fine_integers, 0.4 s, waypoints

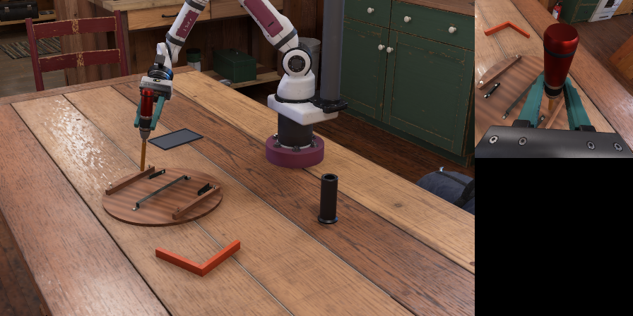R 433 -54 937, 57 62 -54, 79 -60 15, 30. Camera 964 1347 1509, -45 -79 -41, -86 50 -2
43304,-5362,93703,-22081,-12098,-13045,3044

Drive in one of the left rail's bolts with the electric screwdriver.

42600,-7293,93778,-23474,-8460,-12927,5
